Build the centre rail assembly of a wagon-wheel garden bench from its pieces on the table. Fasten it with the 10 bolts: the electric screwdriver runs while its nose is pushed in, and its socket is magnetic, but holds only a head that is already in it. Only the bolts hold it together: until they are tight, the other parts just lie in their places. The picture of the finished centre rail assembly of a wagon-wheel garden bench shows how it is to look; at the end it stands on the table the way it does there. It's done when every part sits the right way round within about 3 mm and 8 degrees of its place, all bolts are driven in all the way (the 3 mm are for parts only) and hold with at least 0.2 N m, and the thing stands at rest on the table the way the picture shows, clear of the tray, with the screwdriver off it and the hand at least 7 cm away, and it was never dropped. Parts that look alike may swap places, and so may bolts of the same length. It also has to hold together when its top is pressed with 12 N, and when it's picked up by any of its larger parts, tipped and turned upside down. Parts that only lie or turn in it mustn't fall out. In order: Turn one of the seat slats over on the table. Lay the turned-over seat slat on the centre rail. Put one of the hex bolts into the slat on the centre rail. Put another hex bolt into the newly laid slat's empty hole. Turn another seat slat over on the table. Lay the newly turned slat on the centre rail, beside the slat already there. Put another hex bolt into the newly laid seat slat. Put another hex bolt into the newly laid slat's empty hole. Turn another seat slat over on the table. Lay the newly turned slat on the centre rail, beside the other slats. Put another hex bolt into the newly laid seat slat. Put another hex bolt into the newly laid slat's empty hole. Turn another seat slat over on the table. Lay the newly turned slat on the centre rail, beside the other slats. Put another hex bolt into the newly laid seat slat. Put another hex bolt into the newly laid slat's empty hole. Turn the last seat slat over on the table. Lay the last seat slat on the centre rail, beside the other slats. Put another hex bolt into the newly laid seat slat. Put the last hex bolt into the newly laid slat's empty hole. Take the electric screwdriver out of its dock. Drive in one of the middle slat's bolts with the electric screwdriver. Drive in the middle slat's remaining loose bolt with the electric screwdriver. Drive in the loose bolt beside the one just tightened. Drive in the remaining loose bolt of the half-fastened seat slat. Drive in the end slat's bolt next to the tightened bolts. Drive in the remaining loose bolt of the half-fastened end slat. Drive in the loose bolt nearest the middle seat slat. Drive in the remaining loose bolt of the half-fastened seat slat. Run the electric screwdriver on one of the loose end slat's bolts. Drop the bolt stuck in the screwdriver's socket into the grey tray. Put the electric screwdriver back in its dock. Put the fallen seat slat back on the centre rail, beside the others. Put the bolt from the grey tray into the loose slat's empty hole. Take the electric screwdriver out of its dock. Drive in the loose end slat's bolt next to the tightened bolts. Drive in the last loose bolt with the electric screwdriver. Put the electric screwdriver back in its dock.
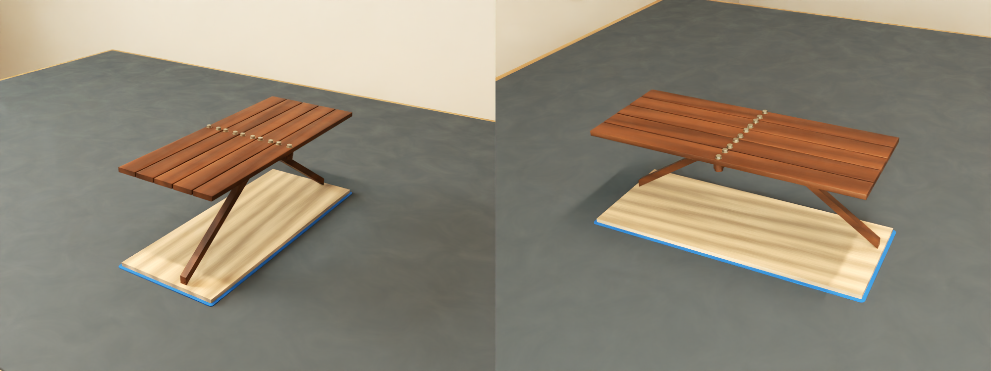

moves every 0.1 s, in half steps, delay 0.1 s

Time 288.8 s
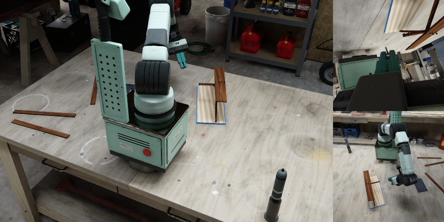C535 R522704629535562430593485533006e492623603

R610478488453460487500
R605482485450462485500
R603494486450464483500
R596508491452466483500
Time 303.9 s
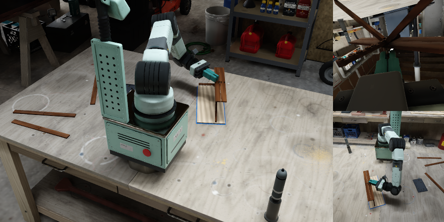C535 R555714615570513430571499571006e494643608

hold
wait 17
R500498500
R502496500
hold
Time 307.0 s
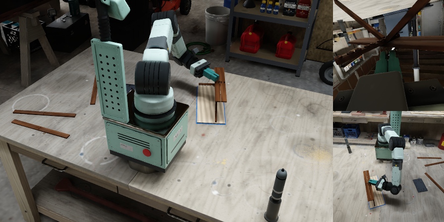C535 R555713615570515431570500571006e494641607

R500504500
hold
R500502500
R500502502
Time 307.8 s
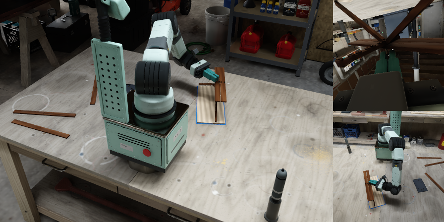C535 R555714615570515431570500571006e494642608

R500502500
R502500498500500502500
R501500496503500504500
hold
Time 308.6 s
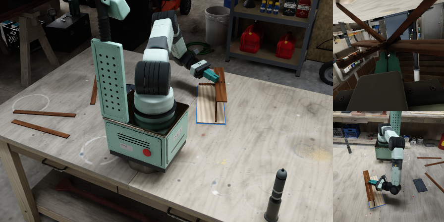C535 R555714615570517431570500571006e495641607

R500502500
R500504502
hold
R500502500
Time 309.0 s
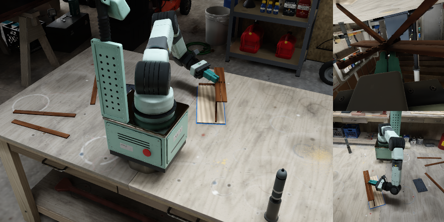C535 R555715615570517431570500571006e495642607

R500502500
R500504500
R500504500
R500504500
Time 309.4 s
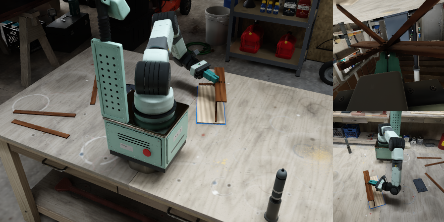C535 R555715615570517431570500571006e495642608

R502504500
R500500500
hold
hold
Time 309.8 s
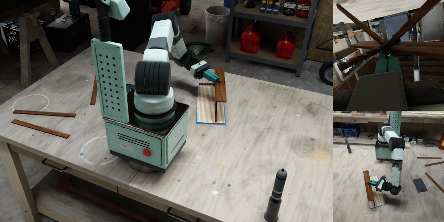C535 R555715615570517431570500571006e495642608

hold
hold
hold
hold
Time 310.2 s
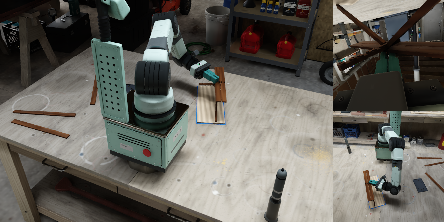C535 R555715615570517431570500571006e495642608

hold
hold
hold
hold
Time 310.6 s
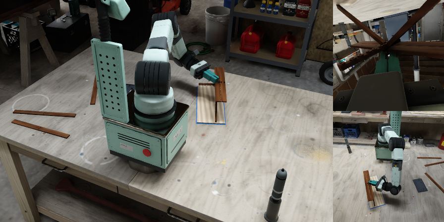C535 R555715615570517431570500571006e495642608

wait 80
R502500500500500500514
R502500500500500500504
hold
R500494500
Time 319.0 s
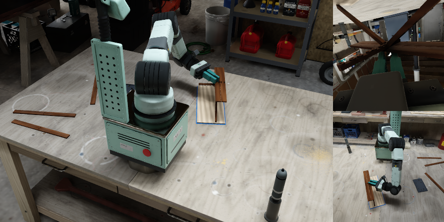C535 R555715615570517431570500571020e495642608

R500484500
R490470502500502502500
R474456503505504505500
R443466509510506510500
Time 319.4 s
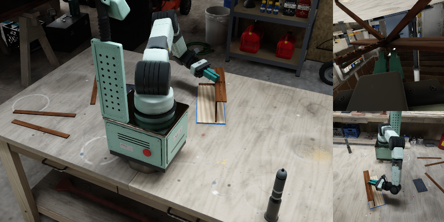C535 R554711615569518430571501571010e494636607

R411486514517510515500
R389506516520514518500
R383516517522516520500
R380522522524518520500
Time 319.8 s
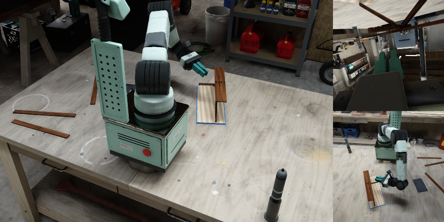C535 R538708617563532429575500566010e490630605

R384522523524518518500
R383522519524516518500
R379524516526516517500
R375526517528516517500
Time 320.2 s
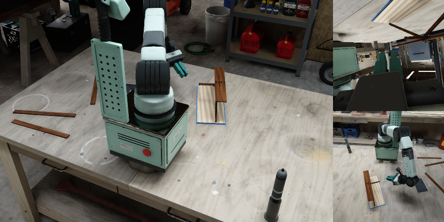C535 R511713622548554430583500556010e482625604

R378528520528516517536
R380526522525516515500
R382522523525516515500
R380520524527516515500
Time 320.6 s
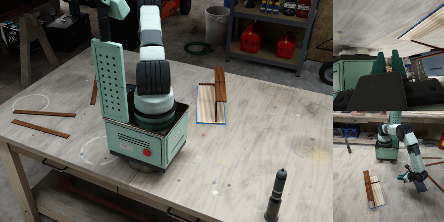C535 R488718625535569436588500548024e478623603

R381520526529516515500
R383522525529516513500
R386522523529516511500
R384522521529516511500
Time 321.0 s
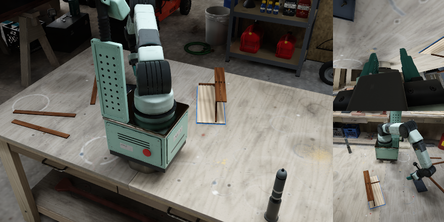C535 R464723630521583449593500538046e471621601

R382522523531516510500
R385522525530516508500
R387522526530516508500
R383522527530516508500
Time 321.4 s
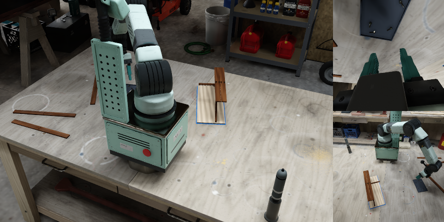C535 R440727635510593465596499527046e461620599

R387518526530514506500
R386520523530514506500
R389522524532514506500
R408530520527512503500
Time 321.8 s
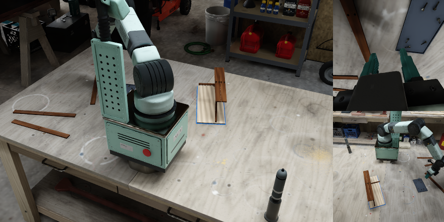C535 R413732640502599488599500515046e445623594

R428538516521510502500
R457540511
R485534505504502501500
R498522502
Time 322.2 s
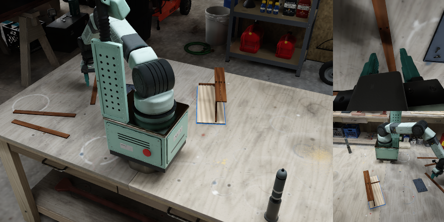C535 R400739643501600499600499509046e438631592

hold
hold
hold
hold
hold
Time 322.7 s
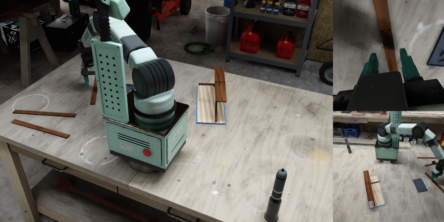C535 R400741643500600500600500509046e438631592

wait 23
R500500500500500500491
R501500494
R501502485
R504506469
R507512452
